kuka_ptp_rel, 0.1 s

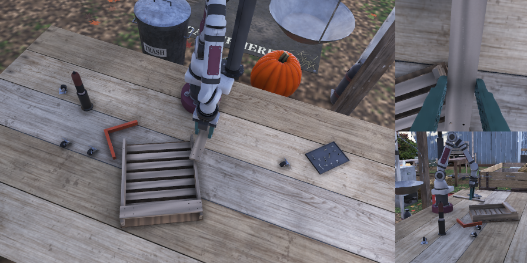R joints -19 15 137 -9 41 5, 224 82 100, -11 -2 -99, -3 100 -2, 37. Camera 806 200 986, -54 -13 -83, -33 94 7

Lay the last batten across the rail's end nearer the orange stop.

PTP_REL {A1 4.33, A2 0.52, A3 -0.75, A4 -0.33, A5 -0.40, A6 3.49}
GRIP(27.1)
